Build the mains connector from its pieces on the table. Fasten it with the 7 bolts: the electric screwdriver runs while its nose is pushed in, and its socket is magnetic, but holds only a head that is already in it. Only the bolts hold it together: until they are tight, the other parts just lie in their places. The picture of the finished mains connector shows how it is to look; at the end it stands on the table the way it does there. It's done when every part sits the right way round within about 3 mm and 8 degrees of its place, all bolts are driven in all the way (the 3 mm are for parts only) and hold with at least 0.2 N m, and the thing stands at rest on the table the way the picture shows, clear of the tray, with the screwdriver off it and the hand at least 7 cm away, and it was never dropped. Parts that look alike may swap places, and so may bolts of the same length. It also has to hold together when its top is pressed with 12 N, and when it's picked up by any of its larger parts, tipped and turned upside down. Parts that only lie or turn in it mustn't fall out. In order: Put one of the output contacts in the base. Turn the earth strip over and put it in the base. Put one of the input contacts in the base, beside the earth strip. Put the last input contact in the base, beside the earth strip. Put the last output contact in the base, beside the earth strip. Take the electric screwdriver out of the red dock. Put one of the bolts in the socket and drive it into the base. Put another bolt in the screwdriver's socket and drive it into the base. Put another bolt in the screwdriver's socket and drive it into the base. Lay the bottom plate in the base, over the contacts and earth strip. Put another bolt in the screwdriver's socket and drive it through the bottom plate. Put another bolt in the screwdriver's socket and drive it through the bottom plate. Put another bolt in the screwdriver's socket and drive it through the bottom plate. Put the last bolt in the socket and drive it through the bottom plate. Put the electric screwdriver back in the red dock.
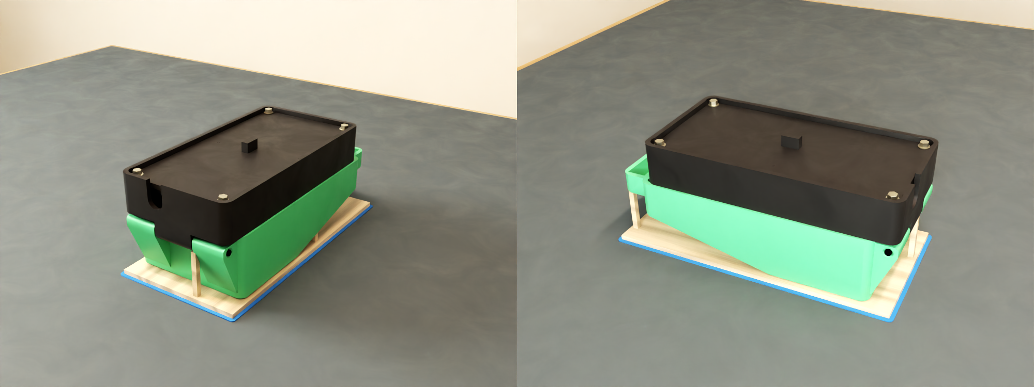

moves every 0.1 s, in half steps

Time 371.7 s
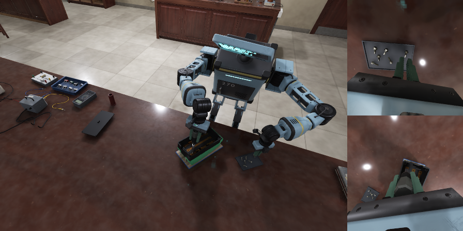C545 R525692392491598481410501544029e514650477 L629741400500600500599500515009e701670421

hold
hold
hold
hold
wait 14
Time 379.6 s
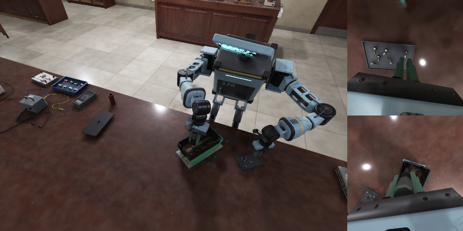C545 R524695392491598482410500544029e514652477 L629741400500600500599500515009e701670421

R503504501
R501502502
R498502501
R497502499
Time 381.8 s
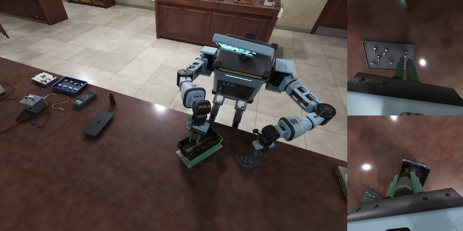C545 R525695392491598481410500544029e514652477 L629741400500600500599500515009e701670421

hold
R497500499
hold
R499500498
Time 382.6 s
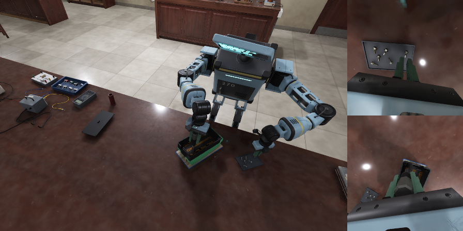C545 R525695391491598482410500544029e515652476 L629741400500600500599500515009e701670421

R501500502
R499500503
R499500503
R496502502
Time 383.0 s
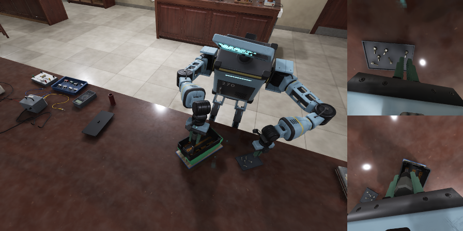C545 R524695392491598481410501544029e514652477 L629741400500600500599500515009e701670421

R496502500
R497502497
R498500496
R502502495
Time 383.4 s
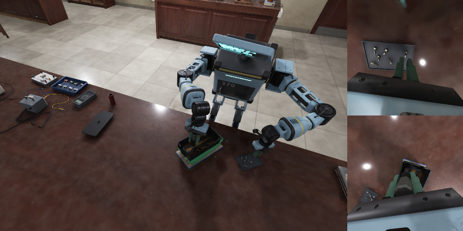C545 R524696391492598482410501544029e514652477 L629741400500600500599500515009e701670421

R503502497
R504502500
R503500501
R498502501
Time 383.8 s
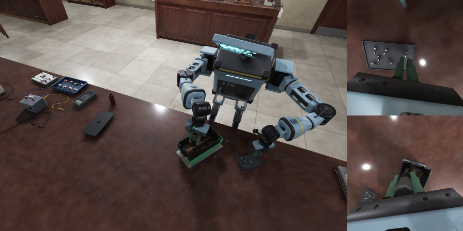C545 R525697391491598482410500544029e514653476 L629741400500600500599500515009e701670421

hold
hold
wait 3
R500502500
R500506500
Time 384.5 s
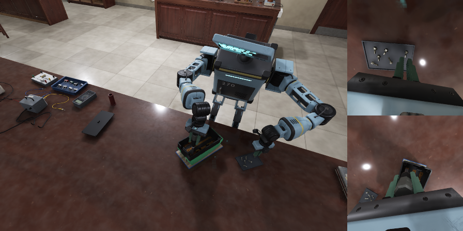C545 R525697391491598481410501544029e514653477 L629741400500600500599500515009e701670421

R500512500
R499516498
R499516498
hold
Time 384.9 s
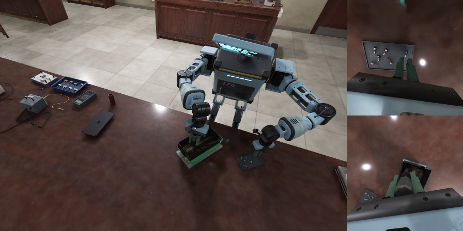C545 R525698392491598481410500544029e514653477 L629741400500600500599500515009e701670421

hold
hold
hold
hold
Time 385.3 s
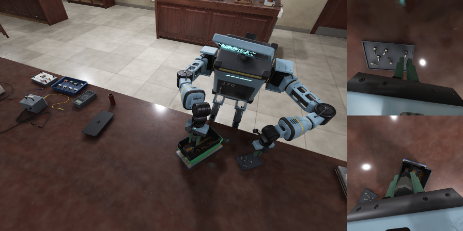C545 R525698392491598481410500544029e514653477 L629741400500600500599500515009e701670421

hold
R497512499
R497514499
hold
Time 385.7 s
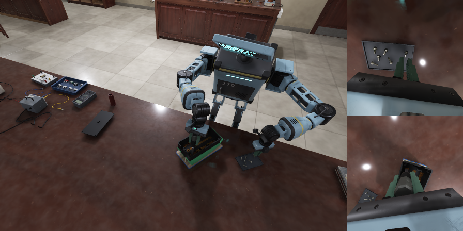C545 R525699392492598481410501544029e513654477 L629741400500600500599500515009e701670421

R499512498 L499506498
R499512498 L500510500500498500500
R499514498 L500514500
L500514500500498500500
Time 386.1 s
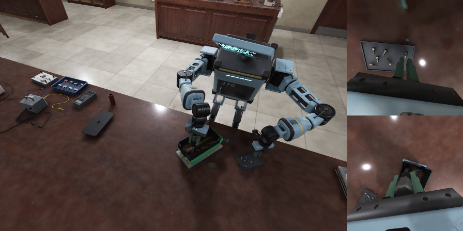C545 R525699392491598481410501544029e514654477 L629743400500600500599500516009e701671421

L500512500
R499514498 L500512500500498500500
L502512499
L502512499500498500500
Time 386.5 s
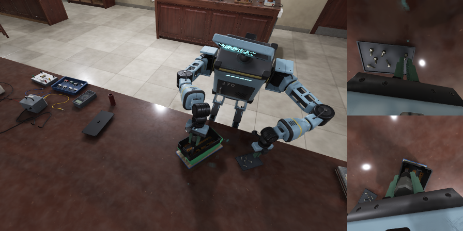C545 R525699392491598481410500544029e514654477 L630746400500600500598500517009e701672421

R499514498 L499512498
L497512499
L498510501
R497514499 L499506503
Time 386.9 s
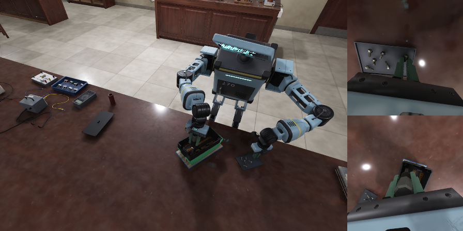C545 R525699392491598481410500544029e514654477 L629748400500600500598500518009e701673421

L499504503
R499514498 L499506503
R499514498 L500506500
R499516498 L500506500
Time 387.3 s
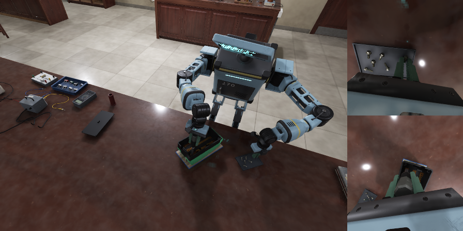C545 R525700392491598481410500544029e513654477 L629749401500600500598500518009e701673421

L499506498
hold
hold
hold
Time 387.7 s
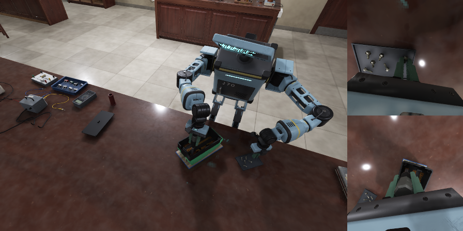C545 R525700392491598481410501544029e513654477 L629749401500600500598500518009e701674421

R499514498
R499516498 L499502498500500500491
hold
hold
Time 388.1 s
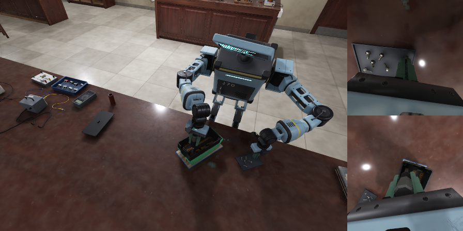C545 R525700392491598481410500544029e513654477 L629749401500600500598500518004e701674421

hold
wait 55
R497514499 L500498500
R497512499 L499494498
R497506499 L497480499
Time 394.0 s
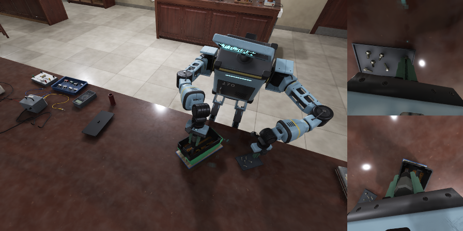C545 R525700392491598481410501544029e513654477 L629749401500600500598500518003e701674421

R499498498 L497462499
R499486498 L494450500505496507500
R497474499 L483450501509488516500
R502452499 L472456501513480525500
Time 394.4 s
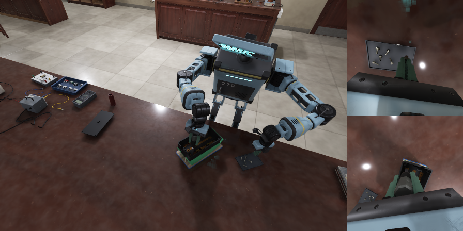C545 R524697391492598482410501544029e514653477 L627739401494600503597505522003e703670421

R511442500 L461466501522472536500e522500510
R528448504e517480495 L459474500527468543500
R548458506 L458476498529468542500e522516512
R568472508e520486491 L457476496530470540500
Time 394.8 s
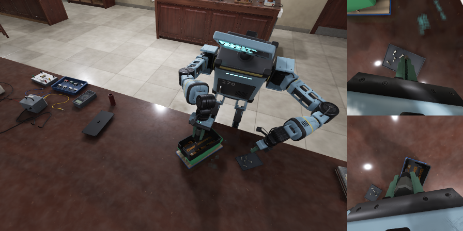C545 R530685392491598480410501544029e517648476 L618732400464592516585525546003e707671424

R582482514503498501500 L461480499533472538500
R591464510 L458464494534472540500
R597484514502498499500 L459478500540474538500
R598476511500498500500 L457472496541476537500
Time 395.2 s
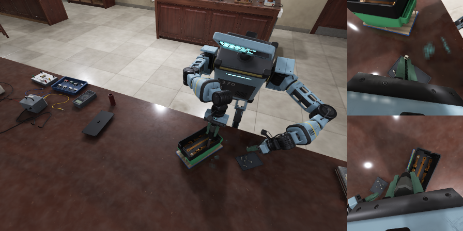C545 R549681394491598481410500543029e524645473 L609726400436572528565531569003e709677426

R595474510 L460472497543478536500
R593474511500498500500 L462472498545480535500
R594476513 L460468497547484535500
R593478511500498500500 L459468495547486535500
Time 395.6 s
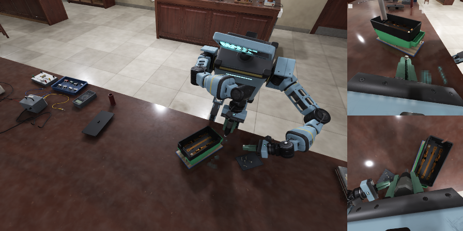C545 R570676396491598481409500542029e535641470 L601720399417541537547518587003e706686427

R589478510 L462470497544490532500
R578486511499498498500 L461476501537494526500
R558496508 L457484507525496518500e474532496
R534502503e525500498 L463494511515498509500
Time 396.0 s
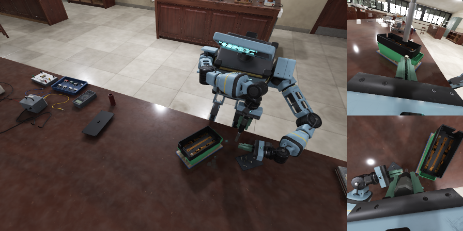C545 R587673398492598481409500541029e546640468 L592714400409514539540501592003e700695427

R514506503 L476498510506498504500
R503502503 L485496506
hold
hold
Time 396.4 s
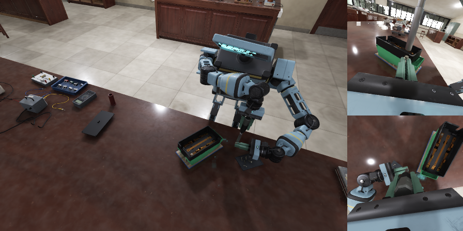C545 R589674399492598481409501541029e547640468 L588714401409511539539500592003e698696427

hold
hold
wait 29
R500500500
R498508501
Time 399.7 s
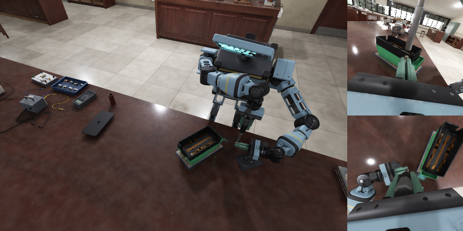C545 R589675399492598481409501541029e547640468 L588714401409511539539500592003e698696427

R499518503
R499520503
R498516501
R498512501
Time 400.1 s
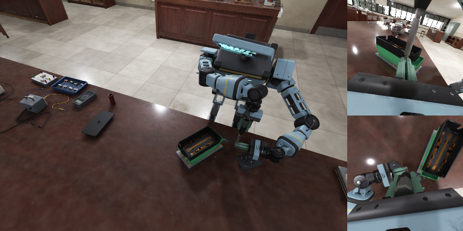C545 R588679399492598481409501541029e545642468 L588714401409512539539500592003e698696427

R500508500
R500506500
R503506501
R501508502
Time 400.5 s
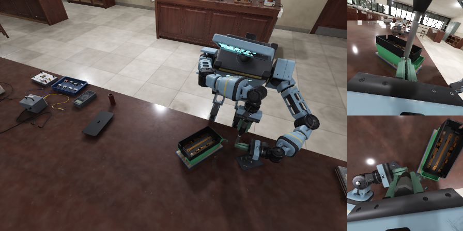C545 R588680399492598481409501541029e545643468 L588715401409512539539500592003e698696427

R501512502
R500512500
R500512500
hold
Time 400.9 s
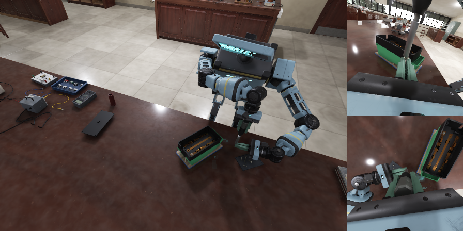C545 R588681399492598481409500541029e544643467 L588715401409512539539500592004e698696427

R503510501500500500500
hold
hold
hold
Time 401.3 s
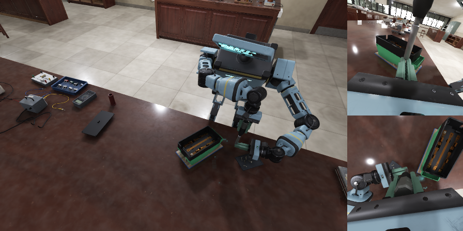C545 R589681399492598481409500541029e544643467 L588715401409512539539500592003e698696427

hold
hold
hold
hold
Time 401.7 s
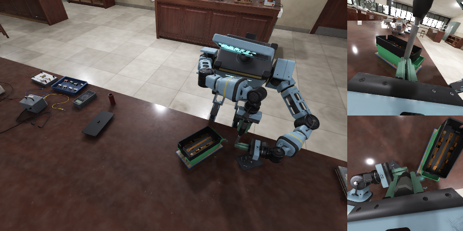C545 R588681399492598481409500541029e544643467 L588715401409512539539500592004e698696427

hold
hold
hold
hold
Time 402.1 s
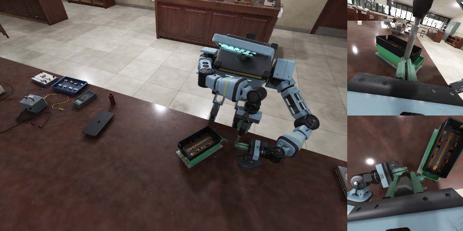C545 R588681399492598481409500541029e544643467 L588715401409512539539500592004e698696427

hold
hold
R499504498
R499502498
